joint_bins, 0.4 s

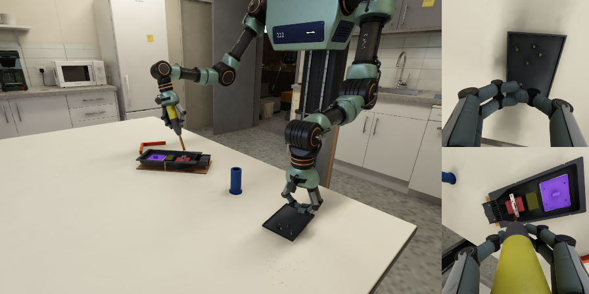R joints 21 18 78 31 -107 60, 498 -316 942, -12 23 -97, 47 -84 -26, 28, tips 0 -23 146, 12 23 146, -12 22 146. L joints 10 7 73 3 -88 99, 444 300 805, -10 4 -99, 18 -98 -6, 0, tips 0 4 129, 12 -4 130, -12 -2 130. Torso joints 868. Base. Camera 996 618 1221, -59 -73 -35, -78 63 0

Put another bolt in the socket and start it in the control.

124 99 152 77 125 178 26 128 128 128 128 128 128 128 128 128 127 128 131 128 126 128 0 128 128 128 128 128 128 128 128 128 128 128 128 128
